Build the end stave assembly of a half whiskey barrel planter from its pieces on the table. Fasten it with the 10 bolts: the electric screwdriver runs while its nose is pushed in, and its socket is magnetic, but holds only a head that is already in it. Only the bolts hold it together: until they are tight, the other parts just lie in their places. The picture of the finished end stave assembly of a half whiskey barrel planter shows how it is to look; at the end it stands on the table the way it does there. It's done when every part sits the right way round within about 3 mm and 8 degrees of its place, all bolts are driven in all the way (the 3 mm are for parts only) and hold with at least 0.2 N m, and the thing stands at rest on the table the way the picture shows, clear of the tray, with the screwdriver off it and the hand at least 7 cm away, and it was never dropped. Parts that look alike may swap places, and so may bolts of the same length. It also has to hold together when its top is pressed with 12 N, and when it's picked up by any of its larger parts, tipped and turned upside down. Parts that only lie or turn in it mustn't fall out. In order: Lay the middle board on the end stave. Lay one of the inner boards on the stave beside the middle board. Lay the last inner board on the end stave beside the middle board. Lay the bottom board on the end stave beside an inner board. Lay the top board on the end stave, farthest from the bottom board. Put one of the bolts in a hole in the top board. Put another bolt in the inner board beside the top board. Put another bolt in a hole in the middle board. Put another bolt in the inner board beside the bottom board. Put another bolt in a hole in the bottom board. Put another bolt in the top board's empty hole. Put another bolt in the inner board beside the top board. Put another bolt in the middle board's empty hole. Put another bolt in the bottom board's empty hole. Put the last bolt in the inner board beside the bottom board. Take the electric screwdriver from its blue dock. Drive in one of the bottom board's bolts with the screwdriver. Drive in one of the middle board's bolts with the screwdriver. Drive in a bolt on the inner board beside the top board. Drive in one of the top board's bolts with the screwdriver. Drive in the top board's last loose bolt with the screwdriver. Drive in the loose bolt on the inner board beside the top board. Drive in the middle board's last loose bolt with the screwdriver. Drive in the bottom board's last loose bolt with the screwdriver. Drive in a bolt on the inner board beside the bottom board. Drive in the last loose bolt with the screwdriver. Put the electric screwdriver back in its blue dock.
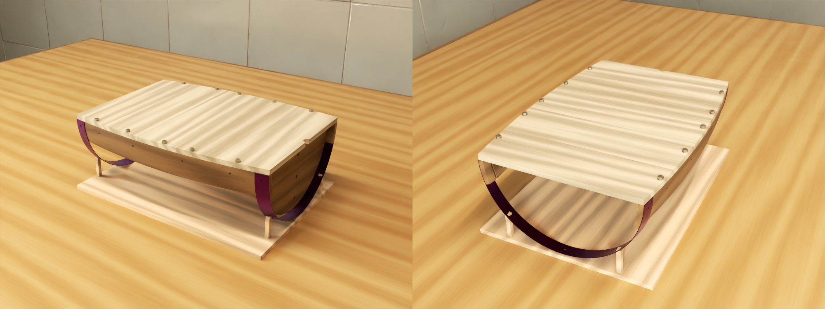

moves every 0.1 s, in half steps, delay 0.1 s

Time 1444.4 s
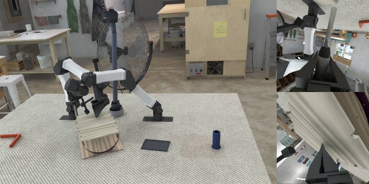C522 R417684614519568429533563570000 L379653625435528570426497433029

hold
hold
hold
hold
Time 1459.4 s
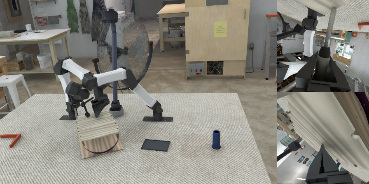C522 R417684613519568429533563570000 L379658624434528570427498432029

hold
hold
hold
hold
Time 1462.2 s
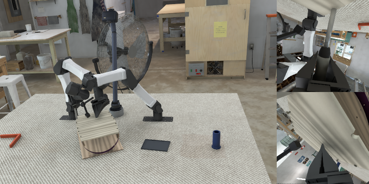C522 R417684613519568429533563570000 L379659624434528570427498432029

hold
hold
hold
hold
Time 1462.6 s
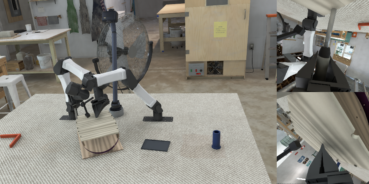C522 R417684613519568429533563570000 L379659624434528570427498432029

hold
hold
hold
hold
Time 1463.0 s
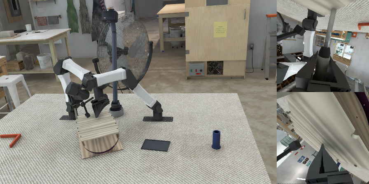C522 R417684613519568429533563570000 L379659624434528570427498432029

hold
hold
hold
hold
hold
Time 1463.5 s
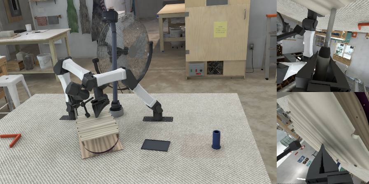C522 R417684613519568429533563570000 L379659624434528570427498432029

hold
hold
hold
hold
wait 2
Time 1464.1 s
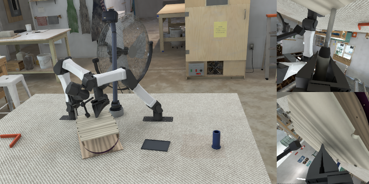C522 R417684613519568429533563570000 L379659624434528570427498432029

hold
hold
hold
hold
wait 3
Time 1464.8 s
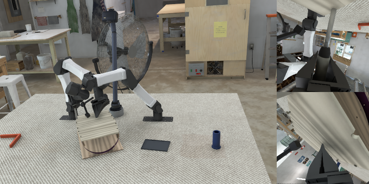C522 R417684613519568429533563570000 L379659624434528570427498432029

hold
hold
hold
hold
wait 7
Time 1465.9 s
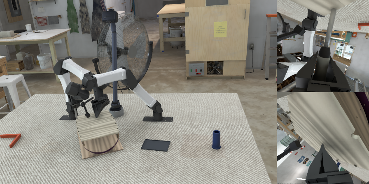C522 R417684613519568429533563570000 L379659624434528570427498432029

hold
hold
hold
hold
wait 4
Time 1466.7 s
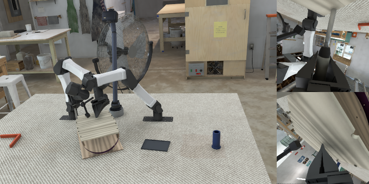C522 R417684613519568429533563570000 L379659624434528570427498432029

hold
hold
hold
hold
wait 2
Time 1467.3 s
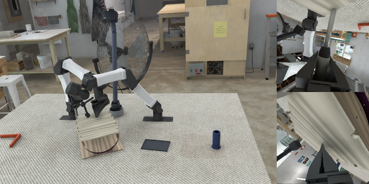C522 R417684613519568429533563570000 L379659624434528570427498432029

hold
hold
hold
hold
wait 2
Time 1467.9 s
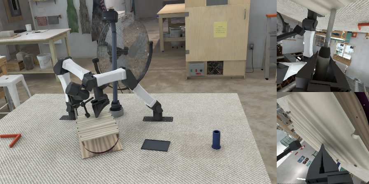C522 R417684613519568429533563570000 L379659624434528570427498432029

hold
hold
hold
hold
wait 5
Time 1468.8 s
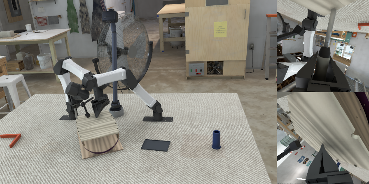C522 R417684613519568429533563570000 L379659624434528570427498432029

hold
hold
hold
hold
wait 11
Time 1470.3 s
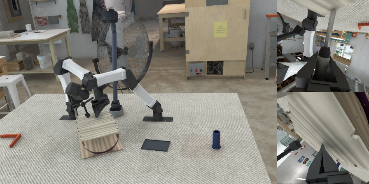C522 R417684613519568429533563570000 L379659624434528570427498432029

hold
hold
hold
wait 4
L514596488505490463500
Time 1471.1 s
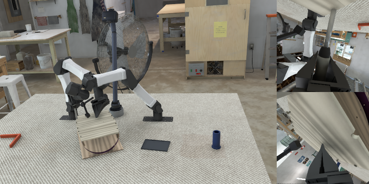C522 R417684613519568429533563570000 L379659624434528570427498432029

L507556492504494478500
L500512496501498493500
L497474499499502507500
L496440502496504518500
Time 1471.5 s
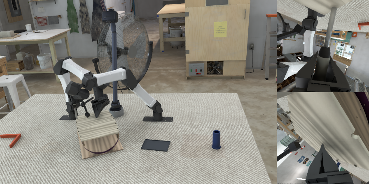C522 R417684613519568429533563570000 L379657624434527570426497432029

L497416511495508525500
L499404510494510531500
L503418510495510525500
L505436513
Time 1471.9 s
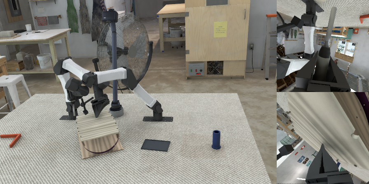C522 R417684613519568429533563570000 L378649625434523571426489434029

L506454511499506510500
L505470504502502504500
L499490503503500496500
L497500499503498494500
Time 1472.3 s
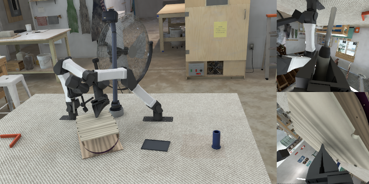C522 R417684613519568429533563570000 L379648625434525571425492434029

L497494495
L499482503500502504500
hold
hold
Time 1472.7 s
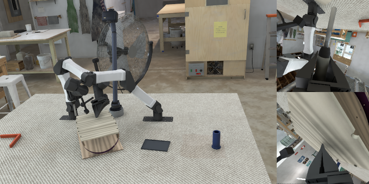C522 R417684613519568429533563570000 L378651624434527570426497432029

hold
hold
hold
hold
hold
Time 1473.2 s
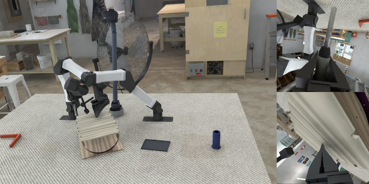C522 R417684613519568429533563570000 L378651624434527570426497432029

hold
hold
hold
hold
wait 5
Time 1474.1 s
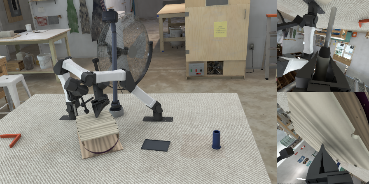C522 R417684613519568429533563570000 L378651624434527570426497432029

hold
hold
hold
hold
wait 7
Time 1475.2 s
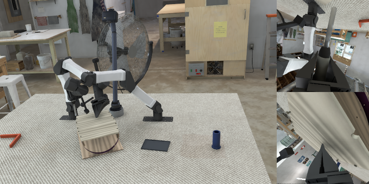C522 R417684613519568429533563570000 L378651624434527570426497432029

hold
hold
hold
hold
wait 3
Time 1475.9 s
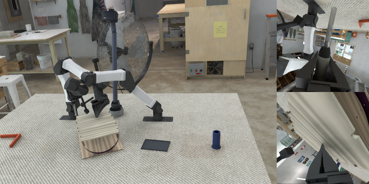C522 R417684613519568429533563570000 L378651624434527570426497432029

hold
hold
hold
hold
hold
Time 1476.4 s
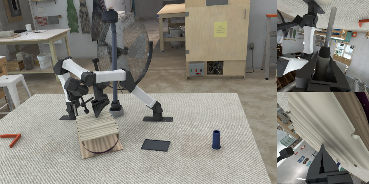C522 R417684613519568429533563570000 L378651624434527570426497432029

hold
hold
hold
hold
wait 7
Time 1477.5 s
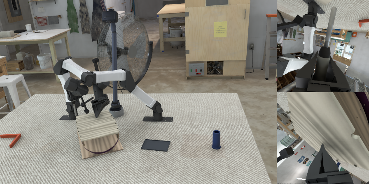C522 R417684613519568429533563570000 L378651624434527570426497432029

hold
hold
hold
hold
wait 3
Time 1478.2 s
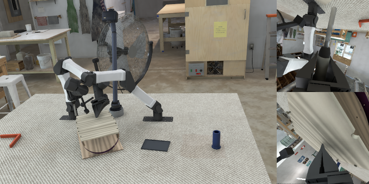C522 R417684613519568429533563570000 L378651624434527570426497432029

hold
hold
hold
hold
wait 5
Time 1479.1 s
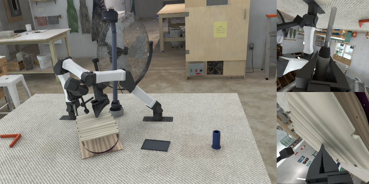C522 R417684613519568429533563570000 L378651624434527570426497432029

hold
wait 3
R477556533 L499470503
R482530526517496511500 L499468494497500511500
R488498520513494507500 L502464483497494511500
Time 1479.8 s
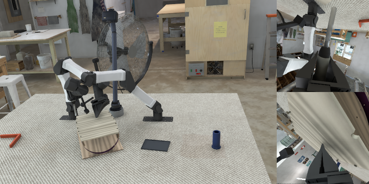C522 R417684613519568429533563570000 L378651624434527570427497432029

R484478534508474502500 L504462461498484513500
R481462553504450498500 L510460442498474513500
R478460564497434495500 L512456434497470515500
R479474570495430496500 L514452438497472515500
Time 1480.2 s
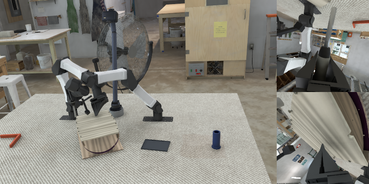C522 R415679618531569434521562575000 L379652616426528561435498424029

R485500560497442499500 L512452455497480515500
R492516543498460501500 L510458472497488515500
R493524524498478501500 L507466487
R494526510 L504472498
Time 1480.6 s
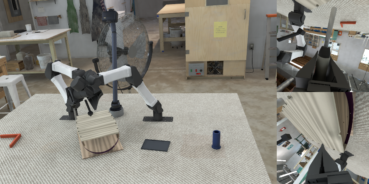C522 R414677627552566446498564577000 L381651608418526551447497416029

R497518504 L501470502493502513500
hold
L502460499
hold
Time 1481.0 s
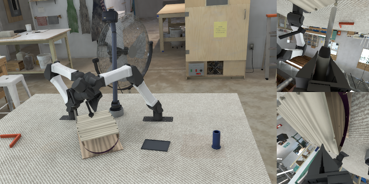C522 R413680628553566447496564576000 L381653607418527550447498415029

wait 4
R500502500
R499506498
R497512499499502503500
R496520505502500504500
R489528508507500508500
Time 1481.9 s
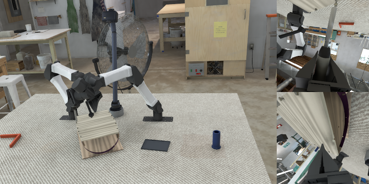C522 R413682628552567447496564576000 L381653607418527550447498415029

R486536512510500510500
R481540519512500514500
R470556528518500520500
R459568534522500524500
